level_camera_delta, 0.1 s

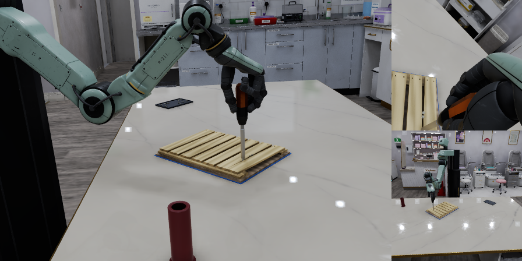R 108 269 994, -3 100 -1, 96 3 28, 19, tips 20 36 149, 31 73 149, 9 76 149, -14 51 67. Base. Camera 445, -2 32 95, 100 5 0

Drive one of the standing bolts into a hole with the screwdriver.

R500499500500500500485t504538484i497483493m498479489r500500500 B500500500
